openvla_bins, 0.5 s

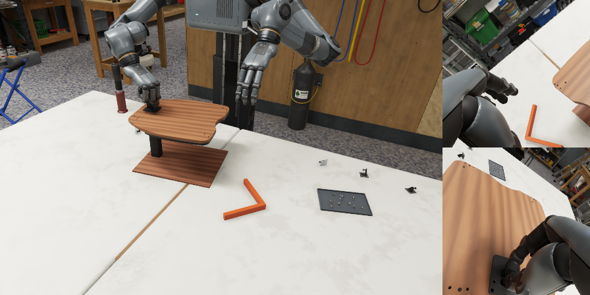R -233 -142 1028, -1 84 54, 76 35 -55, 0, tips 17 37 124, 24 55 124, 6 44 66, -13 42 58. L 84 -162 891, -3 84 54, 46 -47 75, 96, tips 17 13 122, 29 -106 123, 6 -107 125, -18 -107 121. Base. Camera 1406, 2 -84 -54

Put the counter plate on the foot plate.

128 130 128 128 120 123 0 127 128 128 128 128 128 128 128 128 128 128 128 128 128 128 128 128 128 255 128 128 128 128 128 128 128 128 128 128 128 128 128 128 128
